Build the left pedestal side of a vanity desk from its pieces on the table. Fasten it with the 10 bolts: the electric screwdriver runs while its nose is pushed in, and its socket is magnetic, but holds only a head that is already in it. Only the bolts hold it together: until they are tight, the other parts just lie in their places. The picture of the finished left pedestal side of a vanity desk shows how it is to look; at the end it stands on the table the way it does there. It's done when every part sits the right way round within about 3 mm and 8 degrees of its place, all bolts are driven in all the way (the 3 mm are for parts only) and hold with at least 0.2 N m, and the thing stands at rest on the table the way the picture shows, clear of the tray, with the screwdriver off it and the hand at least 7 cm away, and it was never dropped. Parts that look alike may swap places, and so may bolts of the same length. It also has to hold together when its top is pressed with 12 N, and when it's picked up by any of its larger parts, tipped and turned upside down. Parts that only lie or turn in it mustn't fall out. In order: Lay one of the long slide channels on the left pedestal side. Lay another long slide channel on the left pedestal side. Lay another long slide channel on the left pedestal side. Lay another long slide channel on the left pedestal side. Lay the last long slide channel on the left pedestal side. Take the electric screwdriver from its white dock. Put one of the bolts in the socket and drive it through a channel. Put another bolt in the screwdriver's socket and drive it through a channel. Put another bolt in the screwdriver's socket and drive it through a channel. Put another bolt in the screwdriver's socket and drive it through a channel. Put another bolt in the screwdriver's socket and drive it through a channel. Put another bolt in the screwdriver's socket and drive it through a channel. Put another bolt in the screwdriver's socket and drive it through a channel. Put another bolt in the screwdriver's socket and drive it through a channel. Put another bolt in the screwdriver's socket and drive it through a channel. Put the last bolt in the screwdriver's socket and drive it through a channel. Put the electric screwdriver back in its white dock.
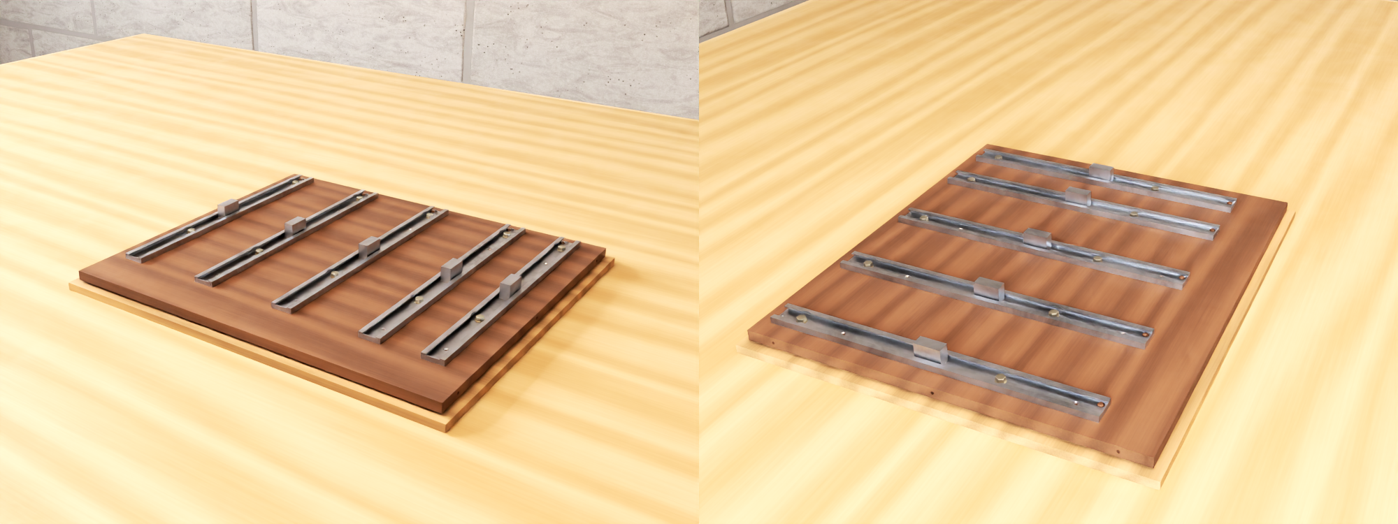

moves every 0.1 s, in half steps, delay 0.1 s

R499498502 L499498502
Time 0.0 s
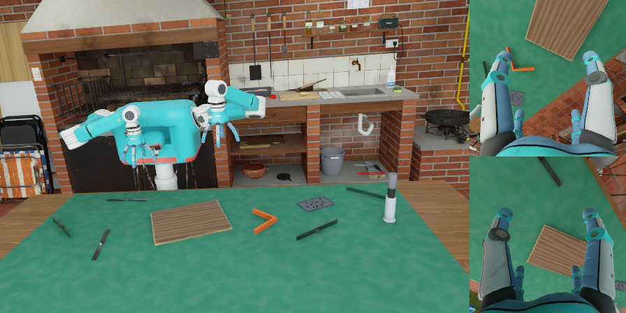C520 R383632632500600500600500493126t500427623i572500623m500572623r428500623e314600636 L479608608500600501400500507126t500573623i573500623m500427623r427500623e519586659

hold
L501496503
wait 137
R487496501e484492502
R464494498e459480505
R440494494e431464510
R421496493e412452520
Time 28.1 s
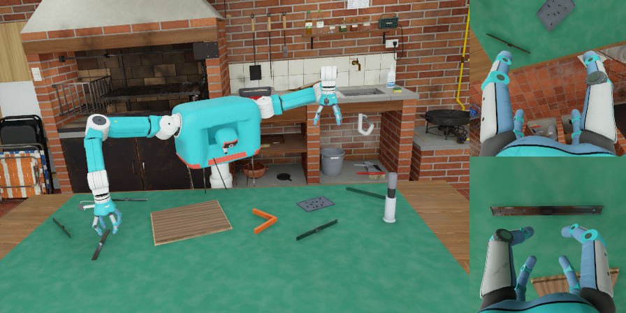C520 R362679564501600500565500576061t500463623i537500623m500537623r463500623e346589625 L603608658499600501411500455126t500573623i573500623m500427623r427500623e612586722

hold
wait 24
R498498499500502500500t500503500i497500500m500497500r503500500
R487506499500524500500i495500499m500495499r505500499
R475516498500550500500t500512497i483500496m500483496r517500496
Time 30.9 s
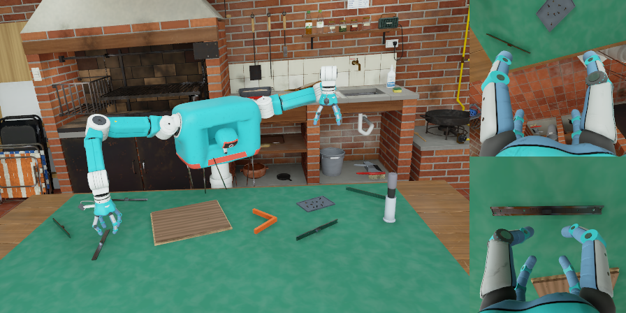C520 R362679564500600500565500576060t500464623i536500623m500536623r464500623e346589625 L603608658499600501411500455126t500573623i573500623m500427623r427500623e612586722

R462528497500574500500t500521493i472500489m500472489r528500489
R456534497500588500500t500520492i473500489m500473489r527500489e504514491
R462536497499576502500t500516494i479500491m500479491r521500491
R473532497497554501500t500489506i516500508m500516508r484500508
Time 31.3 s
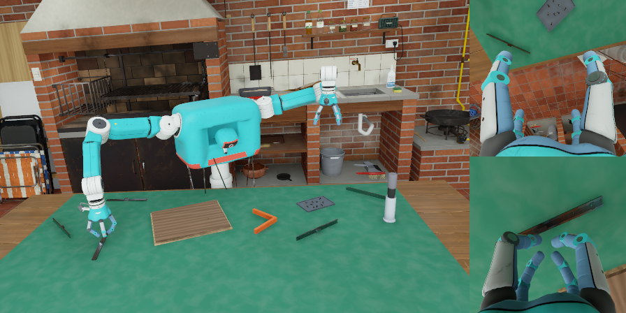C520 R355685563500600500594499534017t500482618i513500615m500513615r487500615e346592624 L603608658499600501411500455126t500573623i573500623m500427623r427500623e612586722

R483526499500530500500
R494516500t500485506
R500506500
hold
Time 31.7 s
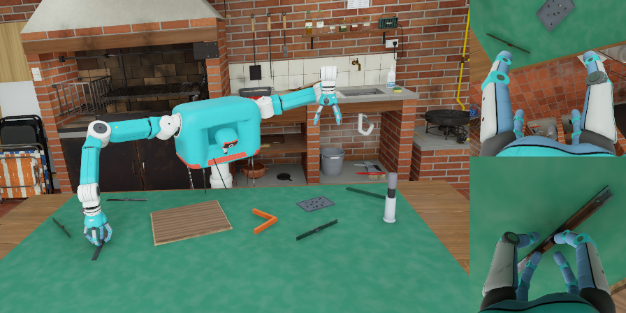C520 R351691563500600500600500509035t500474623i523500622m500523622r477500622e347596622 L603608658499600501411500455126t500573623i573500623m500427623r427500623e612586722

hold
hold
hold
hold
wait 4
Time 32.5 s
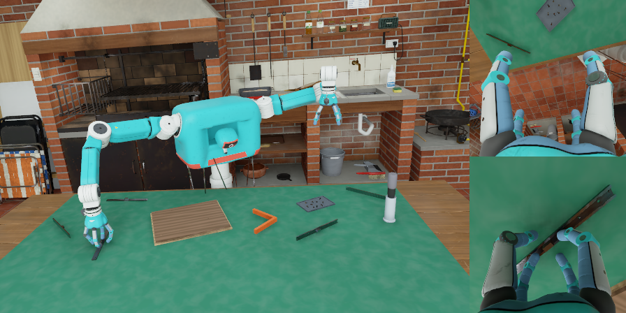C520 R351692563500600500600500509044t500471623i528500623m500529623r472500623e347596622 L603608658499600501411500455126t500573623i573500623m500427623r427500623e612586722

R499498502
R499500502
R502502501t500505500i495500500m500495500r505500500
hold
Ri495500500m500495500r505500500
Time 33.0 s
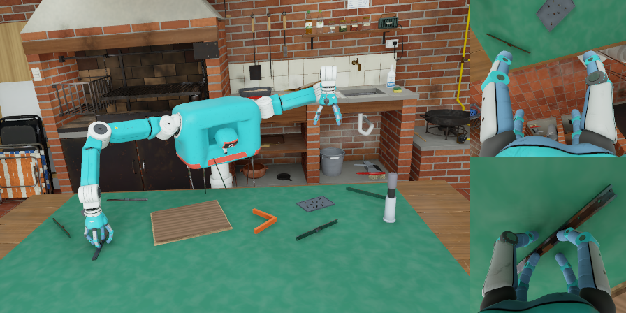C520 R351692563500600500600500509041t500473623i527500623m500527623r473500623e347597622 L603608658499600501411500455126t500573623i573500623m500427623r427500623e612586722

Rt500505500i495500500m500495500r505500500
Rt500505500i495500500m500495500r505500500
Ri495500500m500495500r505500500
Rt500505500i495500500m500495500r505500500
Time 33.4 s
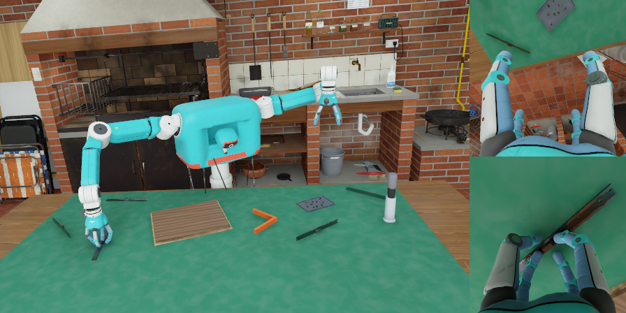C520 R351692563500600500600500509029t500479623i521500623m500521623r479500623e347597622 L603608658499600501411500455126t500573623i573500623m500427623r427500623e612586722

Rt500505500i495500500m500495500r505500500
Rt500505500i495500500m500495500r505500500
Rt500505500i495500500m500495500r505500500
Rt500505500i495500500m500495500r505500500
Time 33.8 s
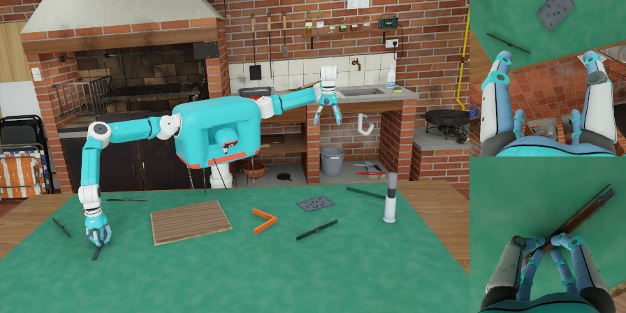C520 R351692563500600500600500509019t500484623i517500623m500517623r483500623e347597622 L603608658499600501411500455126t500573623i573500623m500427623r427500623e612586722

Rt500505500i499500500m500494500r506500500
Rt500505500m500494499r501500499
Rt500505500m500494500
Rt500502500m500494500r500500499
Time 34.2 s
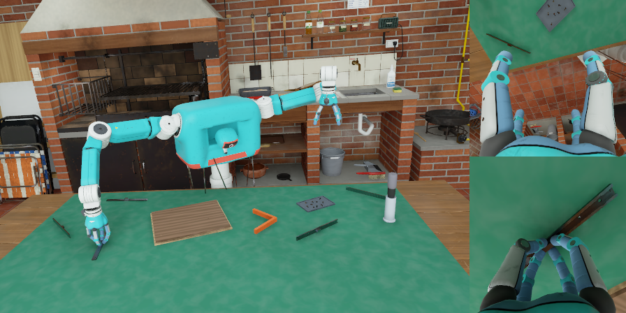C520 R351692563500600500600500509007t500490623i516500624m500510623r486500624e347597622 L603608658499600501411500455126t500573623i573500623m500427623r427500623e612586722

R499498502t500500499m500494500
Rt500504498i494500497m500495497r505500498
Rt500508496i490500495m500492494r509500496
hold
hold
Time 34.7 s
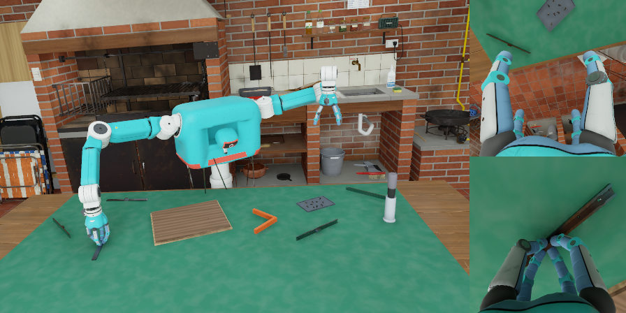C520 R351692563500600500600500509005t500490624i515500624m500508624r486500623e347597622 L603608658499600501411500455126t500573623i573500623m500427623r427500623e612586722

Rt500506497i492500497
hold
hold
Rm500491495
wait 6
